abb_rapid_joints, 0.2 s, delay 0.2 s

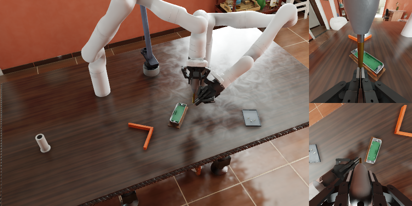R joints 36 38 -22 69 14 76 -85, 432 74 234, 1 0 -100, -47 -89 0, 35. L joints -46 75 -59 124 -29 10 129, 430 99 84, 8 -88 -47, -100 -9 0, 1. Camera 1359 -447 1132, -68 23 -70, 36 93 -4
T_ROB_R: MoveAbsJ [36.1,37.6,-21.6,69.3,13.7,75.5,-84.7], vmax, fine, tool0;
T_ROB_R: g_MoveTo 35.4;
T_ROB_L: MoveAbsJ [-45.8,75.3,-58.6,123.7,-29.0,10.3,128.8], vmax, fine, tool0;
T_ROB_L: g_MoveTo 1.5;

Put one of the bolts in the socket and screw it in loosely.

T_ROB_R: MoveAbsJ [33.7,38.3,-26.2,69.1,16.5,76.1,-68.5], vmax, fine, tool0;
T_ROB_R: g_MoveTo 25.6;
T_ROB_L: MoveAbsJ [-45.8,75.3,-58.6,123.6,-29.0,10.3,128.8], vmax, fine, tool0;
T_ROB_L: g_MoveTo 0.0;
